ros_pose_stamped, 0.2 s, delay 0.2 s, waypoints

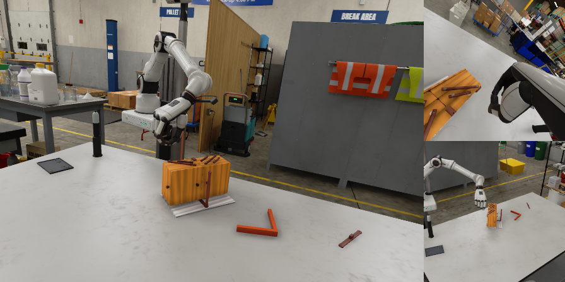R 470 571 191, 7 -6 -100, 97 -21 8, 0, tips 24 57 154, 27 74 156, 9 62 97, -14 58 86, -30 57 78. Base. Camera 1133 1188 503, -81 -51 -30, -55 83 10
pose: {position: {x: 0.4705, y: 0.5706, z: 0.1906}, orientation: {x: 0.779, y: 0.626, z: 0.010, w: 0.044}}
gripper: {position: 0.0000}
thumb: {thumb_x: 0.0240, thumb_y: 0.0568, thumb_z: 0.1544}
index: {index_x: 0.0267, index_y: 0.0737, index_z: 0.1559}
middle: {middle_x: 0.0094, middle_y: 0.0617, middle_z: 0.0970}
ring: {ring_x: -0.0141, ring_y: 0.0583, ring_z: 0.0863}
little: {little_x: -0.0303, little_y: 0.0571, little_z: 0.0781}
base: {forward: 0.0000, left: 0.0000, turn_left: 0.000}

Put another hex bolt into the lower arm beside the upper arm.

pose: {position: {x: 0.5040, y: 0.4847, z: 0.1706}, orientation: {x: 0.843, y: 0.536, z: -0.003, w: 0.053}}
thumb: {thumb_x: 0.0247, thumb_y: 0.0598, thumb_z: 0.1532}
index: {index_x: 0.0269, index_y: 0.0714, index_z: 0.1546}
middle: {middle_x: 0.0093, middle_y: 0.0617, middle_z: 0.0972}
ring: {ring_x: -0.0141, ring_y: 0.0586, ring_z: 0.0863}
little: {little_x: -0.0301, little_y: 0.0573, little_z: 0.0775}
base: {forward: 0.0001, left: -0.0005, turn_left: 0.000}
